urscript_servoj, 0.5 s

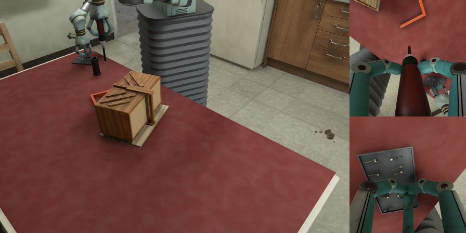R joints 72 36 -98 83 -132 90 4, 527 -252 28, -2 -10 -99, -93 -35 5, 0, tips 0 -9 132, 7 3 131, -6 5 131. L joints 106 36 -98 114 -113 105 53, 449 145 296, 3 1 -100, 99 16 3, 27, tips 0 26 132, 17 -8 131, -17 -8 131. Torso joints 400. Base. Camera 627 1545 835, -29 -74 -61, -93 38 -1
servoj([1.2613, 0.6315, -1.7048, 1.4478, -2.3080, 1.5667, 0.0620]) # right
rq_move(255) # right
set_thumb([0.000, -0.009, 0.132]) # right
set_index([0.007, 0.003, 0.131]) # right
set_middle([-0.006, 0.005, 0.131]) # right
servoj([1.8490, 0.6226, -1.7091, 1.9837, -1.9635, 1.8263, 0.9280]) # left
rq_move(207) # left
set_thumb([0.000, 0.026, 0.132]) # left
set_index([0.017, -0.008, 0.131]) # left
set_middle([-0.017, -0.008, 0.131]) # left
set_torso([0.400])
set_base([0.000, 0.000, 0.0000])

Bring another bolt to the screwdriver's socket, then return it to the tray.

servoj([1.2810, 0.6395, -1.7054, 1.4683, -2.3039, 1.5856, 0.0613]) # right
set_thumb([0.000, -0.005, 0.129]) # right
set_index([0.002, 0.000, 0.127]) # right
set_middle([-0.001, 0.001, 0.128]) # right
servoj([1.8637, 0.6220, -1.7082, 1.9729, -1.9478, 1.8422, 0.9086]) # left
rq_move(234) # left
set_thumb([0.000, 0.009, 0.120]) # left
set_index([-0.001, 0.005, 0.115]) # left
set_middle([-0.004, 0.000, 0.121]) # left
set_base([0.000, 0.000, -0.0002])
